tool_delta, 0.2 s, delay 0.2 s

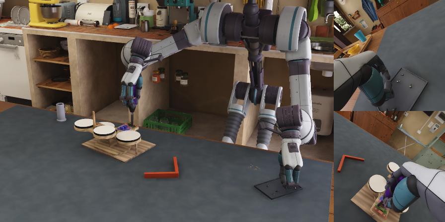R -147 593 1610, 1 100 -2, -48 -1 -88, 24, tips 21 36 153, 34 79 154, 9 82 154. L 427 758 1198, -3 100 -3, -4 3 100, 0, tips 24 -45 133, 27 -72 135, 8 -54 93. Base. Camera 1547, 0 37 93, 100 0 0

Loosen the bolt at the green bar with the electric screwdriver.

R500501501499500519485t502525492i498490497m500484494 L500500500t500500500i500501500m500499500 B500500500
